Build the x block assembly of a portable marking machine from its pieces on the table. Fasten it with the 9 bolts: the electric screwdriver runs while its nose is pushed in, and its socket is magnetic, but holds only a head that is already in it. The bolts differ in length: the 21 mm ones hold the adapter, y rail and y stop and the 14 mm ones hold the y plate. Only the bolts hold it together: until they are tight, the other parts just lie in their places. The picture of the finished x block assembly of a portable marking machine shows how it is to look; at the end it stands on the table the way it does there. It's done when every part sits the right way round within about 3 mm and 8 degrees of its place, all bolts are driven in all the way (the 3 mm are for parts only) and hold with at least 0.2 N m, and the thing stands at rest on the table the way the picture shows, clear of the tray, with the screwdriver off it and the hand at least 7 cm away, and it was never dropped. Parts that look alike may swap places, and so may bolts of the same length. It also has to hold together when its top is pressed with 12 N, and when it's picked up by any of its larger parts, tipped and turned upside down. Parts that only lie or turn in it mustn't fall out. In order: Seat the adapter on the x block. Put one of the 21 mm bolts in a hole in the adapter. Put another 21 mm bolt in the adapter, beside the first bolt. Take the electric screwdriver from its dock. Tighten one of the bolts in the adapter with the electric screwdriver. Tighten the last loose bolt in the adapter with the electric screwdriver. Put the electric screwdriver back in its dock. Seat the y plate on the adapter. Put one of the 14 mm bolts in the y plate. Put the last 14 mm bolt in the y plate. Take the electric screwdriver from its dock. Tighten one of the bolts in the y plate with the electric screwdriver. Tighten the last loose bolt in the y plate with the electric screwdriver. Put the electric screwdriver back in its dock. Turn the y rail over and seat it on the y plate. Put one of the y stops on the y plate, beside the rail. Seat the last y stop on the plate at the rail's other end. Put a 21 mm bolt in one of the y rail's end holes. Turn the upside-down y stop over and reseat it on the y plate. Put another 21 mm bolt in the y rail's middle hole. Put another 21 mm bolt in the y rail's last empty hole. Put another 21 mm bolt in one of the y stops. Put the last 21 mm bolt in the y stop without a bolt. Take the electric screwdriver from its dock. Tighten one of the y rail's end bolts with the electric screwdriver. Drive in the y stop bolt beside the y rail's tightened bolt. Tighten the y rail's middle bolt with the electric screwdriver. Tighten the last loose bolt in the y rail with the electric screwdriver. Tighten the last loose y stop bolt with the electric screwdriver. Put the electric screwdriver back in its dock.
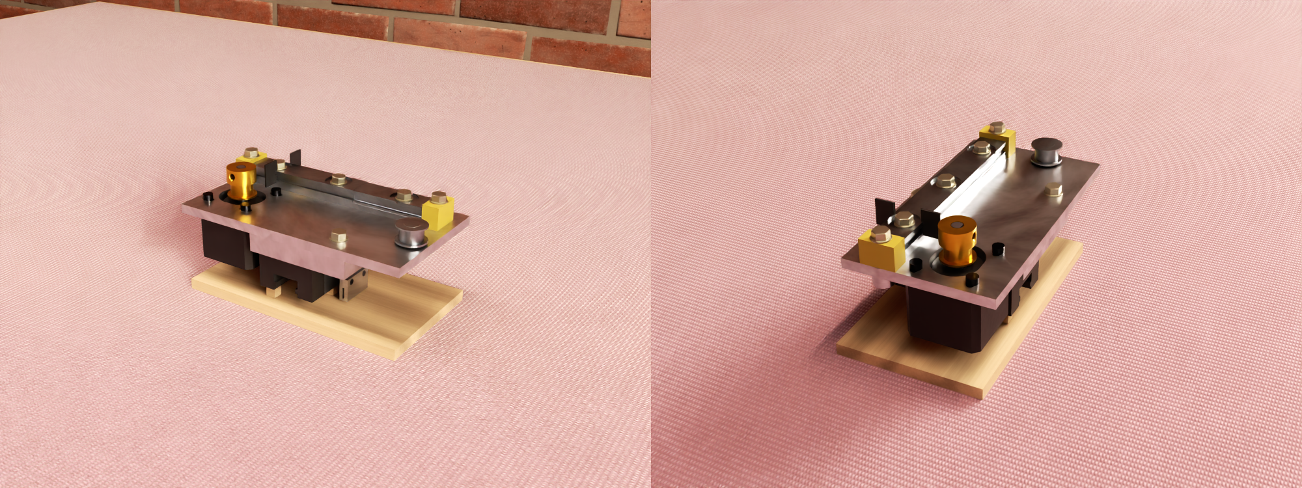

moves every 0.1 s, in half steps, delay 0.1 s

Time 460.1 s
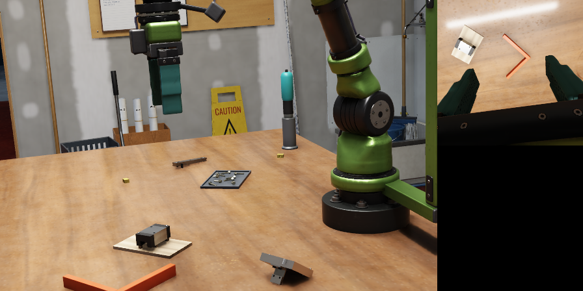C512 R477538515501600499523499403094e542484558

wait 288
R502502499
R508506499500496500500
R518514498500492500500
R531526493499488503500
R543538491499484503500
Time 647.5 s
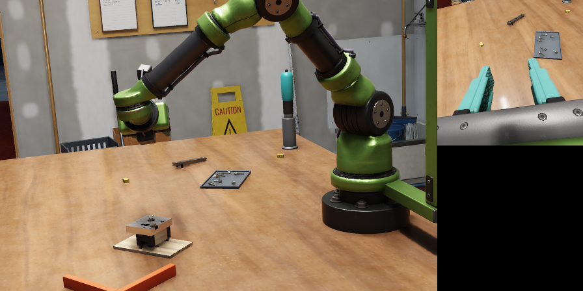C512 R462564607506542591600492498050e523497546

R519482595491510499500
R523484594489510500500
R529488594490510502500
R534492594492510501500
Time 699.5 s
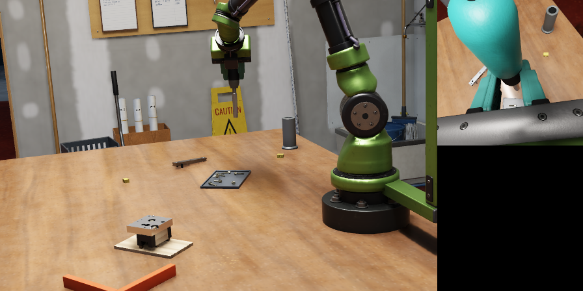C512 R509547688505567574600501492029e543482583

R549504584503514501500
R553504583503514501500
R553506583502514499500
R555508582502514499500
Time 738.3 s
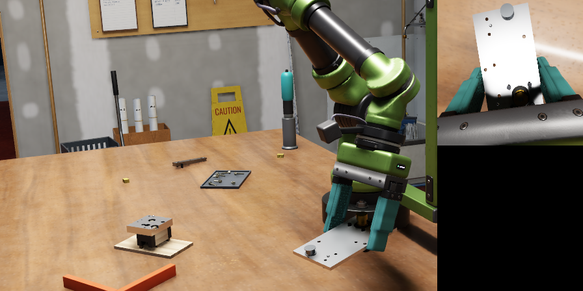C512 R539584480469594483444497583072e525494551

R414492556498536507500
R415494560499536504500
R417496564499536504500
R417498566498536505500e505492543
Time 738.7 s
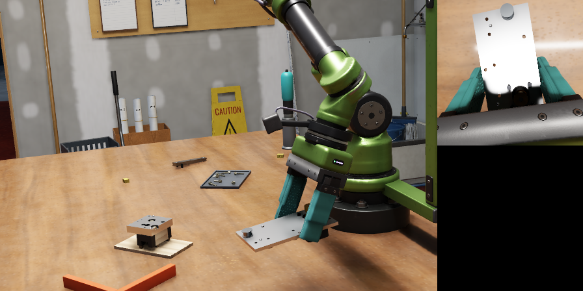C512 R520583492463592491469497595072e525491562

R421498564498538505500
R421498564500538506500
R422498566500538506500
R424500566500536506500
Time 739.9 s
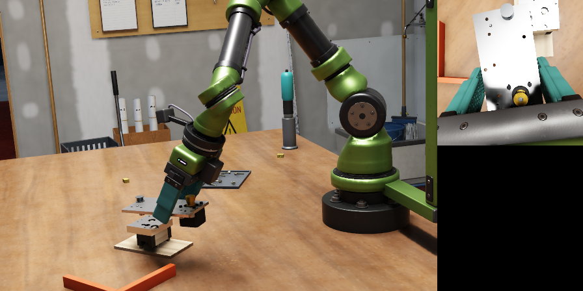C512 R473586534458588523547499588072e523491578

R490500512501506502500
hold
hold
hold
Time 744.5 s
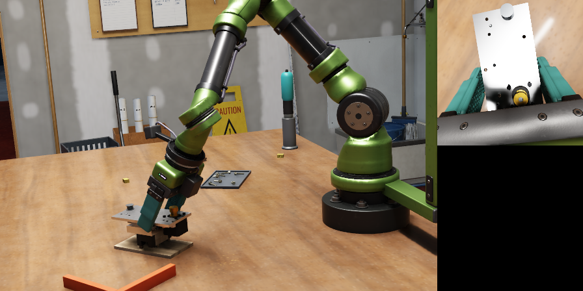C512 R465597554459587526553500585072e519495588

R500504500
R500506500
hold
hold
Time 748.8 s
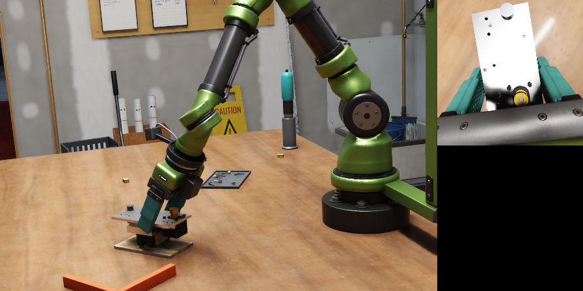C512 R465598554458587526553500585072e527489572

R501500502
R501502502
R501504502
hold
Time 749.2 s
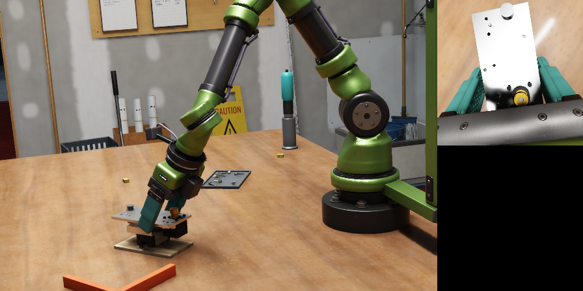C512 R465598554458587526553501585072e527488572

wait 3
R501506502
hold
hold
R501504502
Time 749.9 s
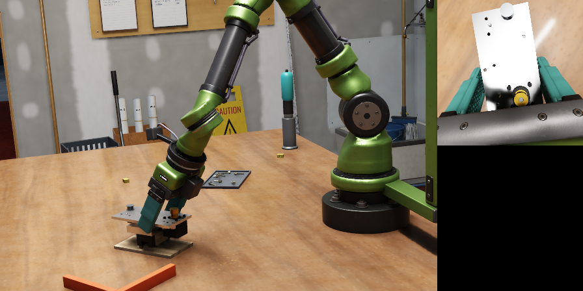C512 R465598554457587526553501585072e527488572

hold
hold
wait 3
Re511496464
hold
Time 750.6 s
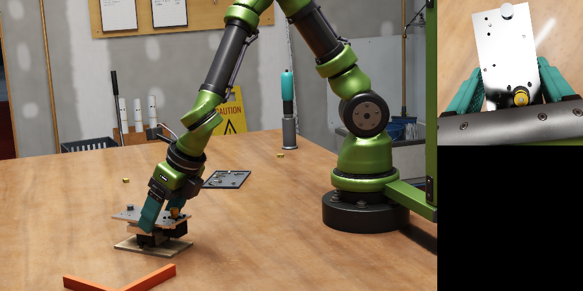C512 R465598554457587526553501585072e527488572

hold
hold
R501500502
hold
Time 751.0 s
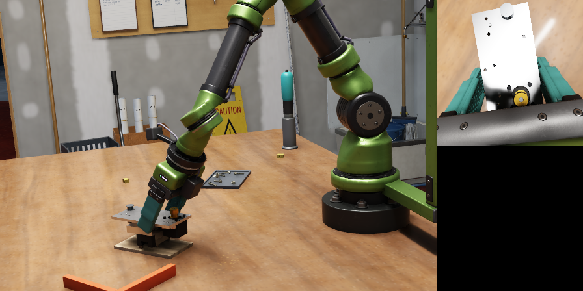C512 R465598554457587526553501585072e529487568

hold
hold
R498500501
R498502501
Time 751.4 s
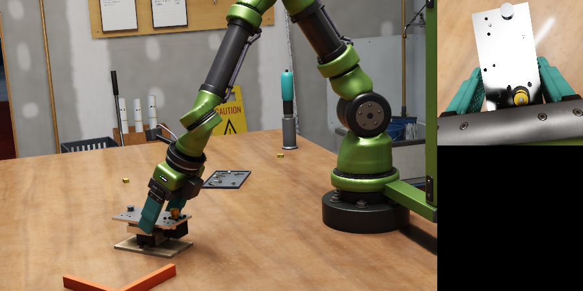C512 R465598554458587526553500585072e529488568

R500502500
R500502500
R500502500
R500502500
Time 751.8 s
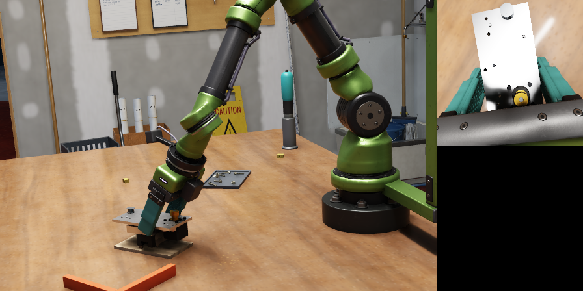C512 R465599554458587526553500585072e528488568

hold
R500504500
hold
hold
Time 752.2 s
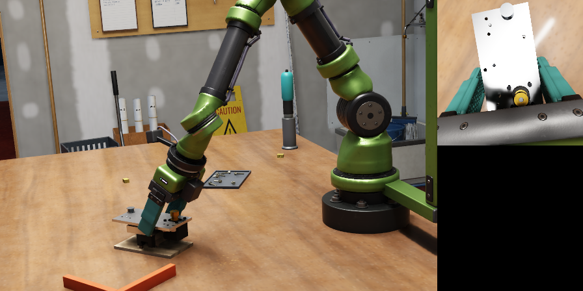C512 R465599554458587526553501585072e528488568

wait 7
R500504500500500500514
R498506501499500498509
hold
hold
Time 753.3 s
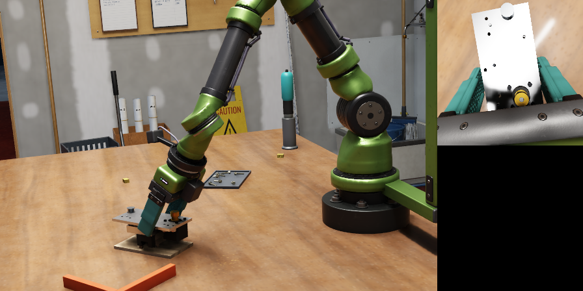C512 R465599554457587526553501585080e528488567

hold
hold
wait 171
R500498500
R502496499500500500460
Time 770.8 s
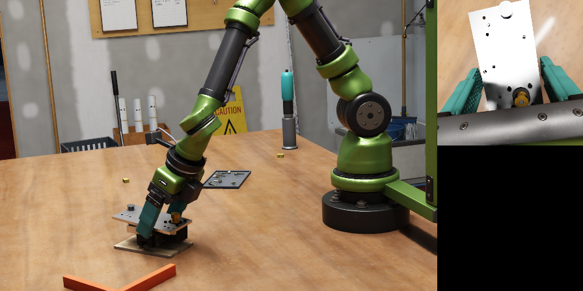C512 R465600554458587526553500585081e528488568

R500496500500500500460
R500498500500500500460
hold
R500500500500500500490
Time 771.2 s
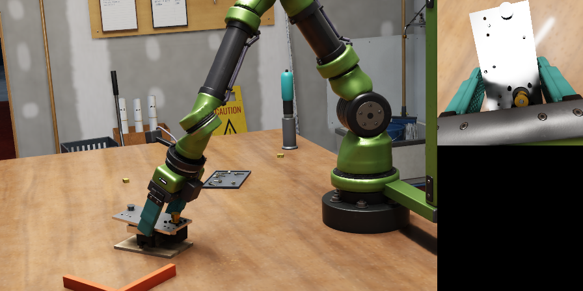C512 R465599554458587526553500585072e528488568

R500500500500500500490
R500500500500500500490
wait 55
R500504500499500498500
R502506499496500495500
R502508499495500493500
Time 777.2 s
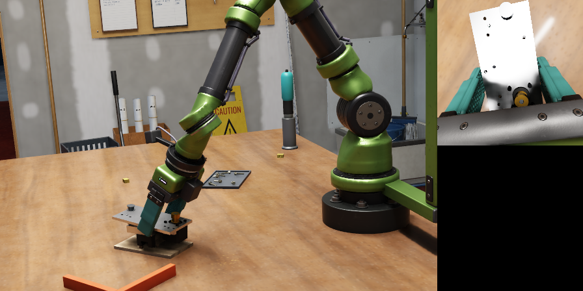C512 R465599554459587526553500585072e528488568

R502508499495502491500
R500508500495502491500
R500508500495500491500
R500508500495500493500
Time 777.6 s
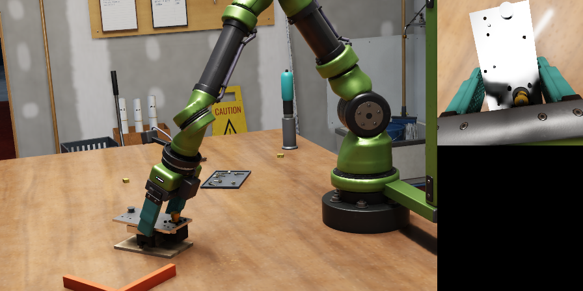C512 R465599554464590523554500584072e527488570

hold
hold
R500508500499500498500
hold
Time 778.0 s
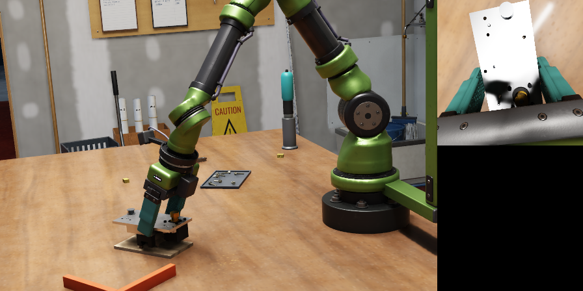C512 R465599554466592521554500584072e527489571

hold
hold
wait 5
Re503500480
hold
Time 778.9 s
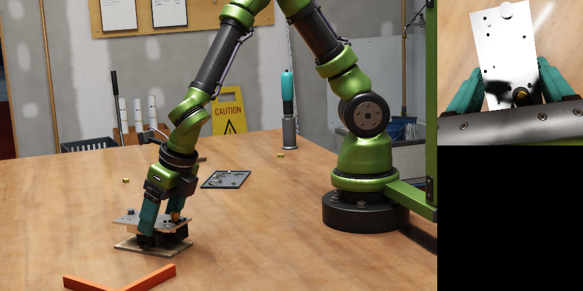C512 R465599554467592521554500584072e527489571

hold
hold
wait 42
R500506500499500498514
R500504500499500498509
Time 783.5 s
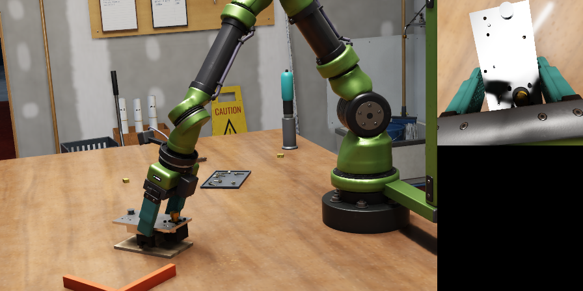C512 R465599554467592521554500584072e528488569

hold
R500502500
hold
hold
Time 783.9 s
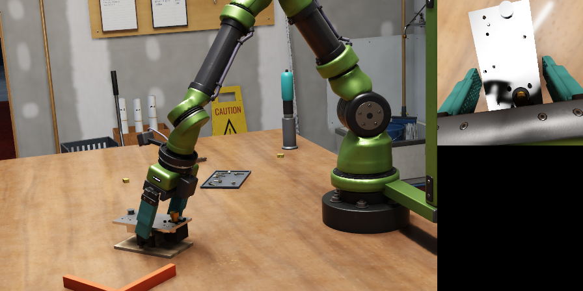C512 R465600554467592521554500584086e527488569

hold
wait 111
R500498500
R502492499
R506484498
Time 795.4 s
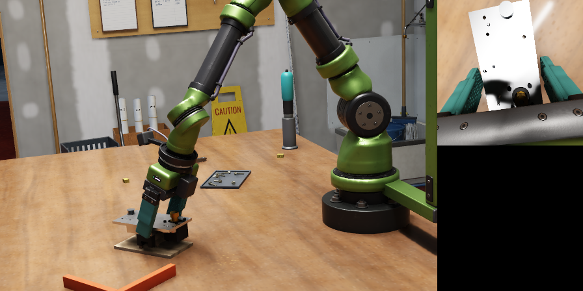C512 R465600554467592521554500584081e528488569

R509470497500502500500
R511456500498504501500
R509448514496514501500
R509450531492528503500
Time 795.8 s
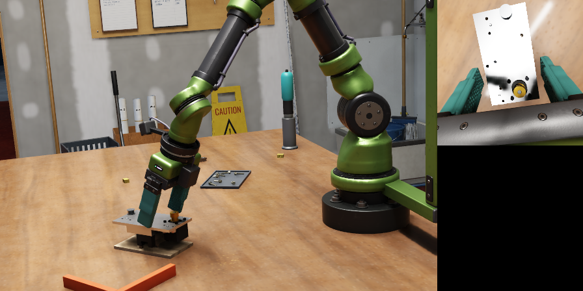C512 R467593554467592521555501583081e533486570

R506460553486546503500
R506472576482562504500
R506482593481572505500
R509488601481578505460
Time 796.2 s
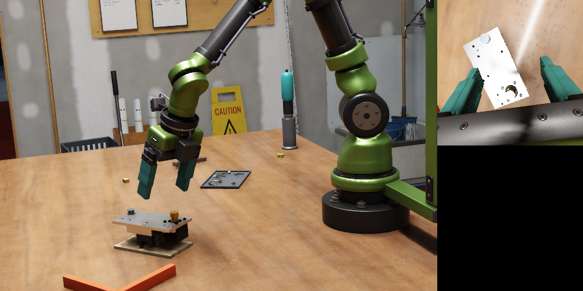C512 R468585564472593522578509562081e541482573

R511494602481580505460
R512498600481582507460
R512500600484582508460
R513502602484580508460
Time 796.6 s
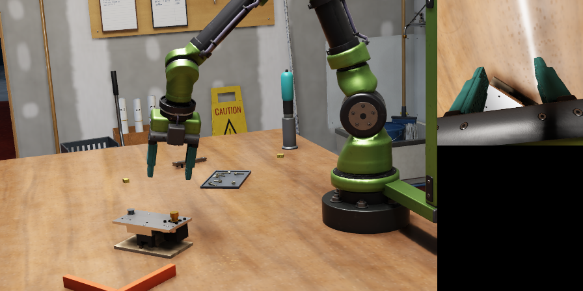C512 R470583585481596522598518506058e543482577

R516504603483578506469
R518506602485580505500
R519508600488580507500
R520510597488578507500
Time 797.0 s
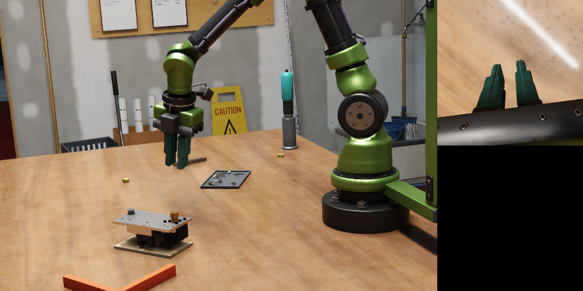C512 R473584607489598519583519448013e541483582

R521514594488578507500
R521514594488578507500
R523514594489578506500
R524516596489578506500
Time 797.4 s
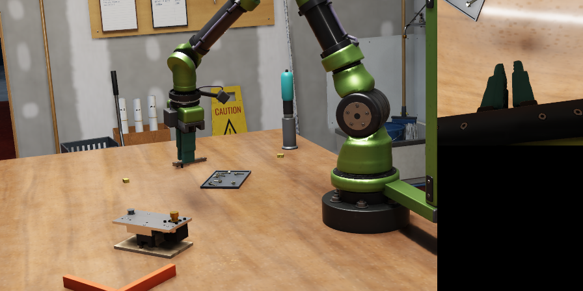C512 R477586628494599514539515409013e537485589

R528520594489578506500
R529522594489578506500
R529526592491578505500
R527530592491576503500
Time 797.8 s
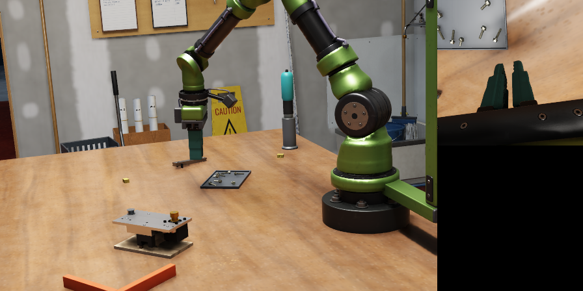C512 R482590648497600508482507402013e532491598

R526530584492568503500
R523526570492558503500
R516518551495544504500
R512510534499528503500
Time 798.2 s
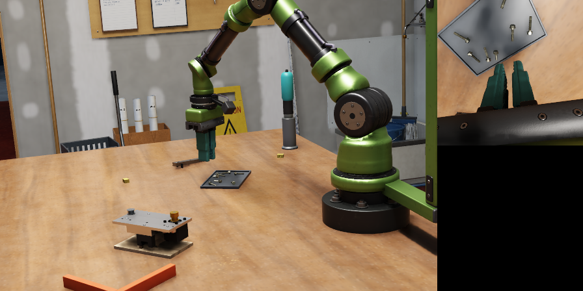C512 R488597666498600503436501423013e527499609

R506504517500514500500
hold
hold
R500500500
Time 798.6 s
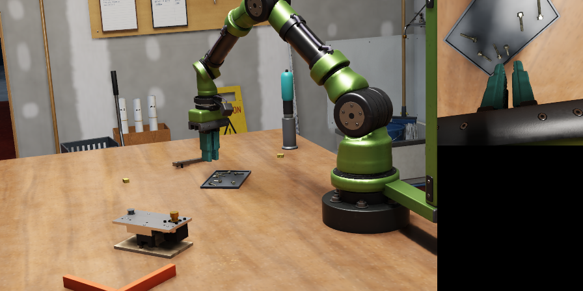C512 R489598670497600502426499433013e526501612

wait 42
R502502499
R504506494500502500500
R510510488500506500500
R520518478500510500500
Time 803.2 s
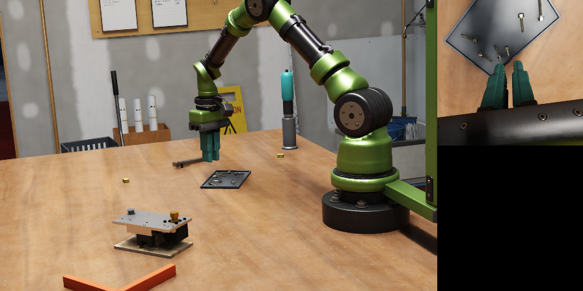C512 R490598670497600502426499433013e526501612

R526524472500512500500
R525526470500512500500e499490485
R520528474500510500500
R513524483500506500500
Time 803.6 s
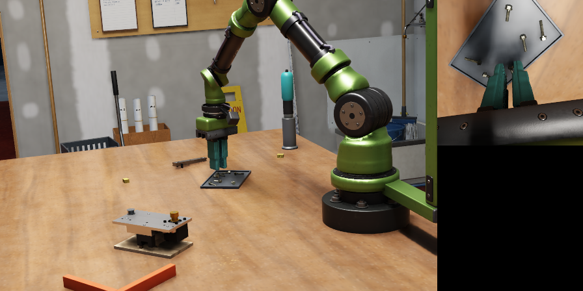C512 R494603665498600502420499439013e527499609

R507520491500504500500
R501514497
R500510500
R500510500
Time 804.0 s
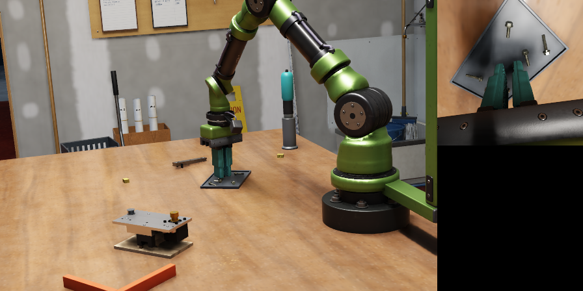C512 R496607663497600503418499442013e526499609

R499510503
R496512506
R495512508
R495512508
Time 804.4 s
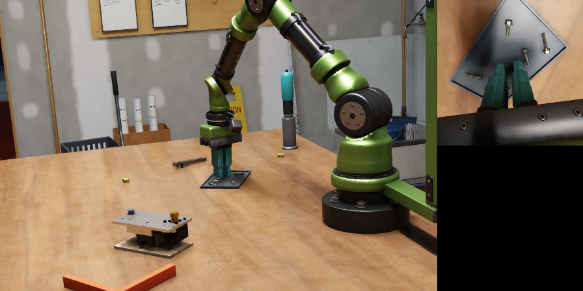C512 R496607663497600502418499442013e526499609

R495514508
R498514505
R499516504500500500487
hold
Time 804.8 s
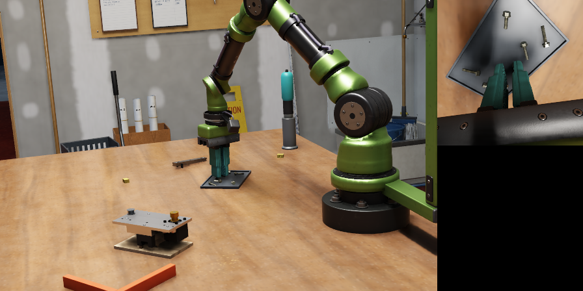C512 R495607665497600502418499442013e525500610

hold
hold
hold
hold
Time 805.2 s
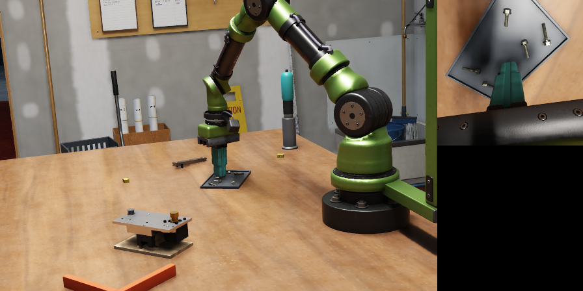C512 R495607665497600502418499442000e525501610

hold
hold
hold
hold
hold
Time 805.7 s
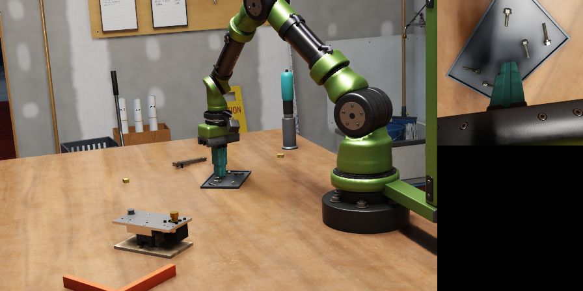C512 R495607665497600502418499442000e525501610

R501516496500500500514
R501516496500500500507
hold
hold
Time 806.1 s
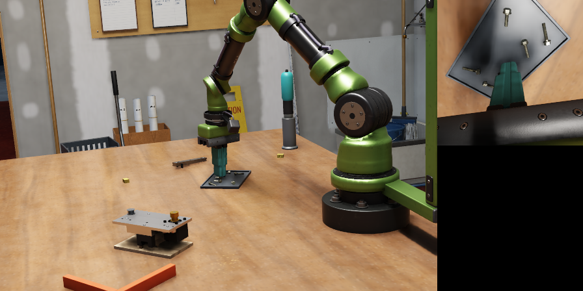C512 R495607665497600503418499442003e525501610

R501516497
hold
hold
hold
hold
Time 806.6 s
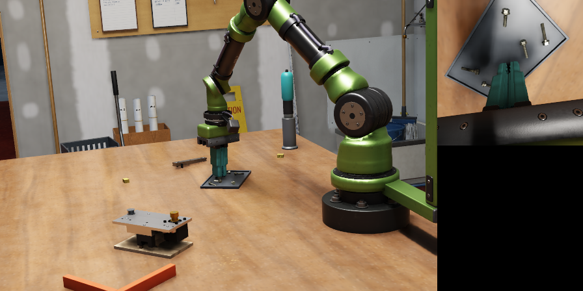C512 R494607665496600503418499442004e525501610

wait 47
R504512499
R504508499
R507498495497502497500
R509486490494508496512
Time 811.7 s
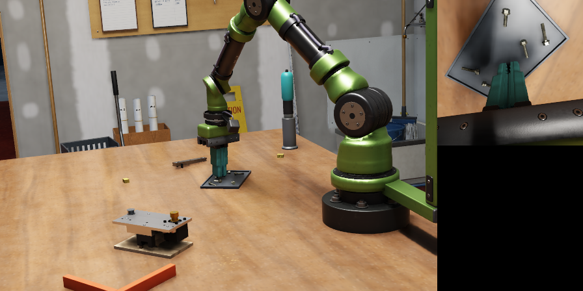C512 R495607665497600502418499443004e525501610

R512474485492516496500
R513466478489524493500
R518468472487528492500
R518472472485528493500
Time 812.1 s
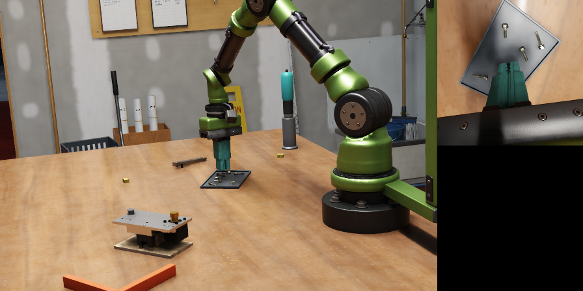C512 R497601661501600495411499454004e526499608

R516482475487524494500
R511488483492518495500
R507494489494510496500
R503496497497504499500
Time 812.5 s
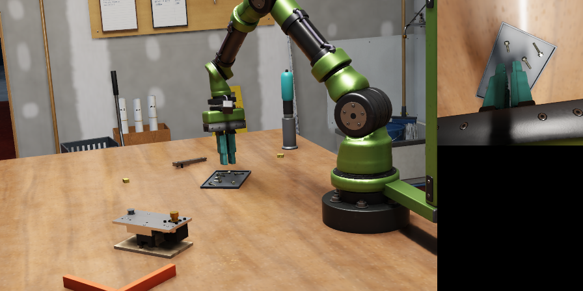C512 R500598657503599487405499469016e527497606

R500500500
hold
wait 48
R501502497
R504506492
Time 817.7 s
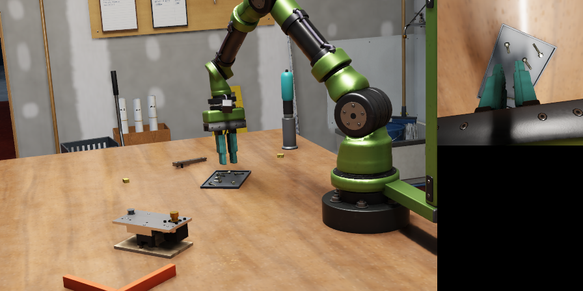C512 R500597656503599487405499470016e527497606

R505512485
R507516478500498500500
R509522473
R510526469500498500500
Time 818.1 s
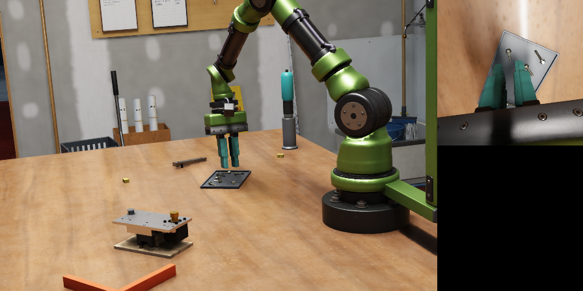C512 R501600654504599487405499469016e527496605

R507528472
R505526479
R504520488
R502514495
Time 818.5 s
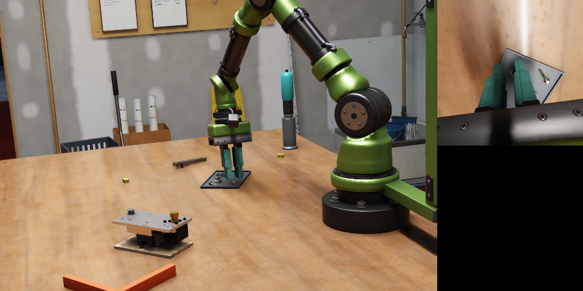C512 R503605648504599487405499469016e527496604

R502510499
R503506501
hold
hold
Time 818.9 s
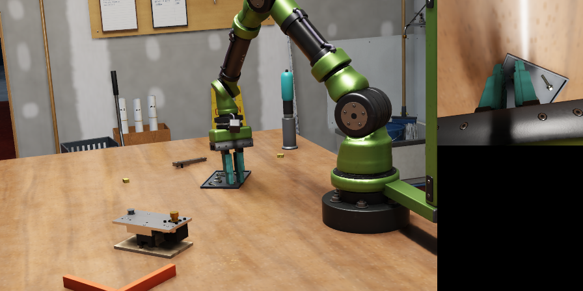C512 R504608647504599487405499469016e526497605

R501500502500498500484
hold
hold
hold
